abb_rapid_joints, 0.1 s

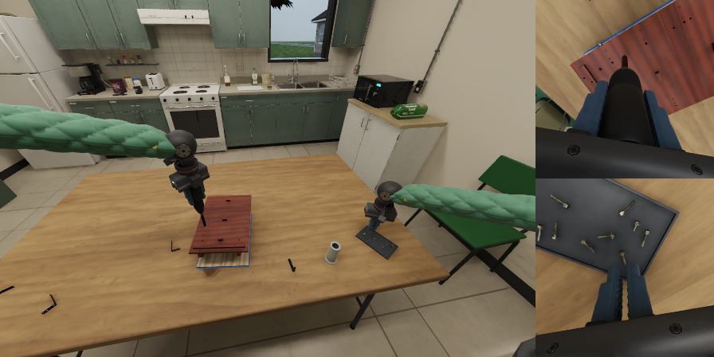R joints 72 79 -98 106 -101 67 -125, 620 -581 802, -1 0 -100, 43 90 0, 7. L joints 115 42 -122 118 -81 69 110, 674 154 1038, 0 1 -100, 65 -76 0, 36. Torso joints 718. Base. Camera 148 -17 1492, 79 -13 -60, -16 -99 0
T_ROB_R: MoveAbsJ [72.2,79.4,-97.9,105.8,-100.8,66.6,-125.4], vmax, fine, tool0;
T_ROB_R: g_MoveTo 7.4;
T_ROB_L: MoveAbsJ [114.6,41.9,-121.8,117.9,-80.7,69.0,109.6], vmax, fine, tool0;
T_ROB_L: g_MoveTo 36.1;
Set_torso [717.5];
Set_base [0.0,0.0,0.0];

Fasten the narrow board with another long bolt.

T_ROB_R: MoveAbsJ [70.7,78.7,-98.3,104.9,-101.8,64.5,-124.7], vmax, fine, tool0;
T_ROB_R: g_MoveTo 8.7;
T_ROB_L: MoveAbsJ [114.4,41.9,-121.9,118.0,-81.0,68.8,109.7], vmax, fine, tool0;
T_ROB_L: g_MoveTo 0.0;
